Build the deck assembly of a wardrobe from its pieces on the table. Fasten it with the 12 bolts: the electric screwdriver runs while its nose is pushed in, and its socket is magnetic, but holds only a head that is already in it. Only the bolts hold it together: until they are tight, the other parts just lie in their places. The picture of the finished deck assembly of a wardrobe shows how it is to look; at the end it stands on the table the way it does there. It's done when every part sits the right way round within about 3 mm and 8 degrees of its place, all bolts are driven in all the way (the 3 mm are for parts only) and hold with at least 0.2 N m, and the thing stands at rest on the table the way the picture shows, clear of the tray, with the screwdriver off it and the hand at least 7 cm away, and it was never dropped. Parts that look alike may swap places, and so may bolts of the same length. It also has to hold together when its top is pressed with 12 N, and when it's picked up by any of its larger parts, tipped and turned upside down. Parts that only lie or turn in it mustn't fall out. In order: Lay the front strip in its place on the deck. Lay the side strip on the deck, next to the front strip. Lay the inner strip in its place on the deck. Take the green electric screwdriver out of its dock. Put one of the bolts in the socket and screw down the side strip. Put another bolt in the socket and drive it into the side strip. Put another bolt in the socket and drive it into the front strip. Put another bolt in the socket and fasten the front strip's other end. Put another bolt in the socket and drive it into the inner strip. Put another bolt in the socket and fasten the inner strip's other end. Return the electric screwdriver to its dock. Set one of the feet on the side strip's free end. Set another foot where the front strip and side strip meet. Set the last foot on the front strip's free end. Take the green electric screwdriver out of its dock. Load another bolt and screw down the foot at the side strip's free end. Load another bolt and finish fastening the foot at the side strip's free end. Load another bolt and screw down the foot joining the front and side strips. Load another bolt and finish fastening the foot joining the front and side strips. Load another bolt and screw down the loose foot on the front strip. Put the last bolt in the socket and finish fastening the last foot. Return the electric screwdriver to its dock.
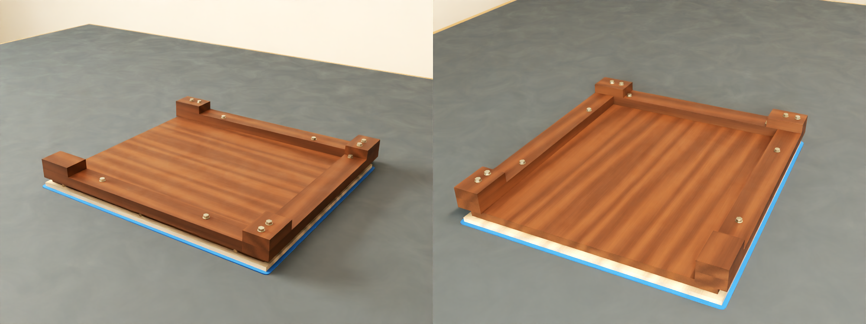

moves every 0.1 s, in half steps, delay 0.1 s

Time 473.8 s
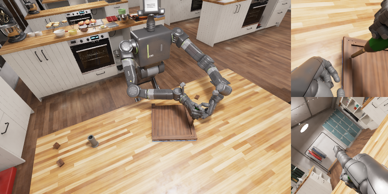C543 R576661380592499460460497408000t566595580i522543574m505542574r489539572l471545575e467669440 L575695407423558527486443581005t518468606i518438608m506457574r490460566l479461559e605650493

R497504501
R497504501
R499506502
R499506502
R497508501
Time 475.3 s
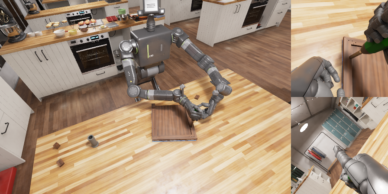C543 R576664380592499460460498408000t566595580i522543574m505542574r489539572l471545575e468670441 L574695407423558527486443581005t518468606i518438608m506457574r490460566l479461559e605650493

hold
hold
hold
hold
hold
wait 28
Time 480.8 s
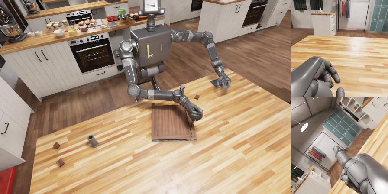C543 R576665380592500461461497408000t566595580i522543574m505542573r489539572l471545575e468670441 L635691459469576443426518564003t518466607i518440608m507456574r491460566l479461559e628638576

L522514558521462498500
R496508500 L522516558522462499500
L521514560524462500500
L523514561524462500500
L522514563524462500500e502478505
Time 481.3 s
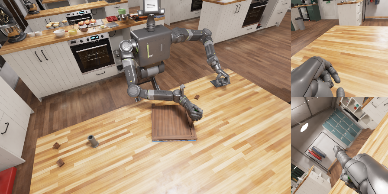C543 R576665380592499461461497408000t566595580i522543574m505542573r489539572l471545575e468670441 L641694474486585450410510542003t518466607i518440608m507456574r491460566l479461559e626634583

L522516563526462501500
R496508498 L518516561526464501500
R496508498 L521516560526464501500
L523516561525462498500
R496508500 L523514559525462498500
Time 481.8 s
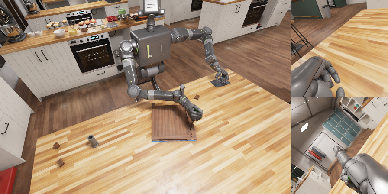C543 R576665380592499461461497408000t566595580i522543574m505542573r489539572l471545575e468670441 L647698488499594465401505515003t518466607i518440608m507456574r491460566l479461559e627631584

L522514558524462500500
L522516558526462501500
L520516558524464500500
L520514558524464500500
R498508499 L521512556524464500500
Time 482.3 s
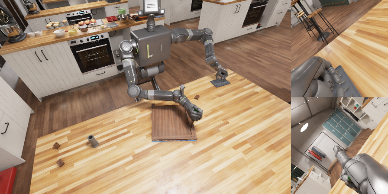C543 R576665380592499461461497408000t566595580i522543574m505542573r489539572l471545575e468671441 L653702503508598484401505485003t518466607i518440608m507456574r491460566l479461559e627632582

L521512554522464499500
R496508498 L518512548521468498500e499522488
L512510536516476499500
R496508498 L507504523511486501500
L502502510506492501500
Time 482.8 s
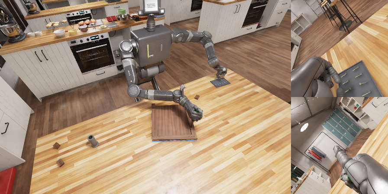C543 R576666380592499461461497408000t566595580i522543574m505542573r489539572l471545575e468670442 L657705514510600502408510462003t518466607i518440608m507456574r491460566l479461559e627638580

R496508500
R496508500 L498498499
hold
hold
R497510501
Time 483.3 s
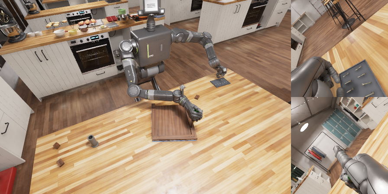C543 R576666380592499461461497408000t566595580i522543574m505542573r489539572l471545575e468670442 L658706515509599505409510460003t518466607i518440608m507456574r491460566l479461559e626640579

hold
hold
hold
R496508500
hold
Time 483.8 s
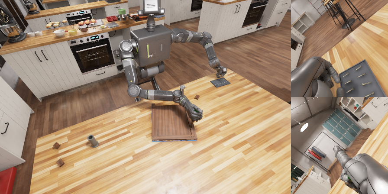C543 R576666380592499461461497408000t566595580i522543574m505542573r489539572l471545575e468670442 L658706515509599504409510460003t518466607i518440608m507456574r491460566l479461559e626640579

hold
R496508500
hold
hold
hold
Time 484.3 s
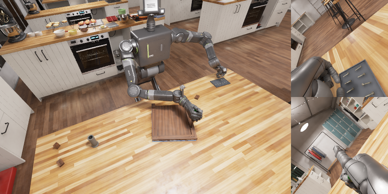C543 R576666381592499461461497408000t566595580i522543574m505542573r489539572l471545575e468671442 L658706515509599504409510460003t518466607i518440608m507456574r491460566l479461559e626640579

hold
hold
R496508498
hold
hold
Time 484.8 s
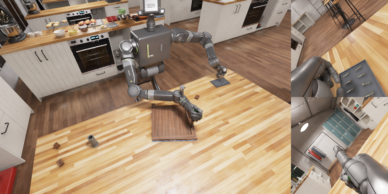C543 R576666380592499461461497408000t566595580i522543574m505542573r489539572l471545575e468671442 L658706515509599504409510460003t518466607i518440608m507456574r491460566l479461559e626640579

R496508500
hold
hold
hold
hold
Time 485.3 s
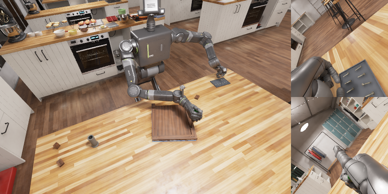C543 R576666380592499461461497408000t566595580i522543574m505542573r489539572l471545575e468671442 L658706515509599504409510460003t518466607i518440608m507456574r491460566l479461559e626640579

hold
hold
R496510500
hold
R496512500
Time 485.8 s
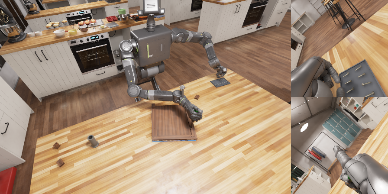C543 R576666380592499461461497408000t566595580i522543574m505542573r489539572l471545575e468671442 L658706515509599504409510460003t518466607i518440608m507456574r491460566l479461559e626640579

hold
hold
R496510498
hold
R496510498
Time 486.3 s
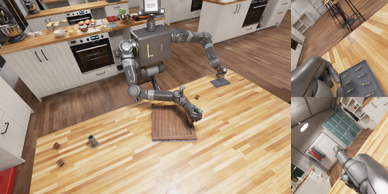C543 R576667380592499461461497408000t566595580i522543574m505542573r489539572l471545575e468671442 L658706515509599504409510460003t518466607i518440608m507456574r491460566l479461559e626640579

hold
R496510500i500501496m500501496
Ri500501496l500499499
hold
hold
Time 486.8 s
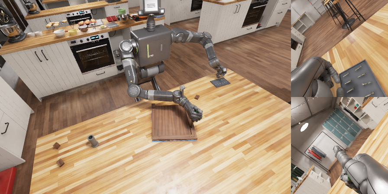C543 R576667380592499461461497408000t566595580i522542573m505541573r489539572l471544575e468671442 L658706515509599504409510460003t518466607i518440608m507456574r491460566l479461559e626640579

hold
Rl500499498
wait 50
L501500498
R496506498 L503506499500496500500
R499500497 L503518497501492498500
R499492497 L501532498501486498500
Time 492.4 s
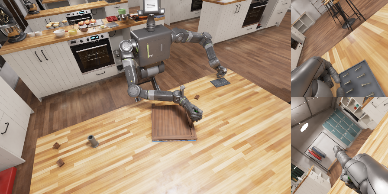C543 R576667380592499461461497408000t566595580i522542573m505541573r489539572l471543575e468671442 L658707515509599505410510459003t518466607i518440608m507456574r491460566l479461559e626640579

R499486497 L500538496500486500500
R498482499 L497536497500488500500
R499478502 L497526497
L497518501
R497492501 L499508502
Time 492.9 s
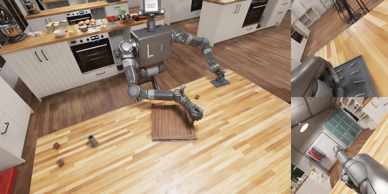C543 R577664380592499460460497408000t566595580i522542573m505541573r489538572l471543575e468670441 L658715514509599506413511451003t518466607i518440608m507456574r491460566l479461559e623650576

hold
hold
L497498501
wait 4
L497500501
L497502501
L497504501
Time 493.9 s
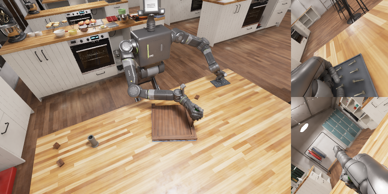C543 R577663380592499460460497408000t566595580i522542573m505541573r489538572l471543575e468670441 L658716515509599506413511451003t518466607i518440608m507456574r491460566l479461559e623651576

Lt500501500
hold
Lt500499500i500502499r500500499
Lt500496499i501504498m500500498r500500498l500500499
Lt500494498i501506497m500500497r500500497l501500497
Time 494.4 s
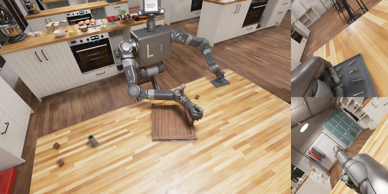C543 R576663380592499460460497408000t566595580i522542573m505541573r489538572l471543575e468670441 L658716514509599505413511451002t518465605i518440608m507456574r491460566l479461559e623652576

Lt501494498i501506497m500500497r500500497
L499500502m500500497r500500497
Lt500497499m500500497r500500497l500500498
L498500499i500503499m500500497r500500497l500500498
Lt500497499m500500497l500500498
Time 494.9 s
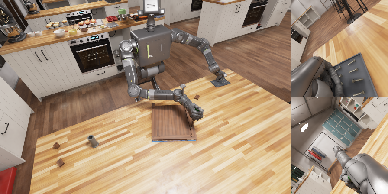C543 R577663380592499460460497408000t566595580i522542573m505541573r489538572l471543575e468670441 L659717515509599506413511451000t518460604i519446605m507456570r491460562l479461556e623652576

L497502501i501504499m500500497r499500497l500499498
Lm500500497l500499498
Lt501496499m500500497r500499497l500499498
Lm500500497r500499498l500499498
L498502499t500499501i500501500m500499499r500498499
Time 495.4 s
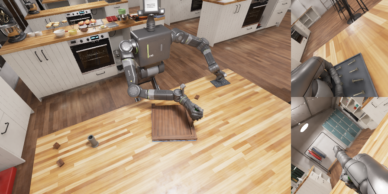C543 R576663380592499460460497408000t566595580i522542573m505541573r489538572l471543575e468670441 L659717515510599506413511451000t518459604i520446606m507456565r490460558l479459553e623652576

Lm500500501r499498501l500500501
Lm500500503r500499502
Lt500499500i500502499l500501502
L497500501
Lm500500501r500500501
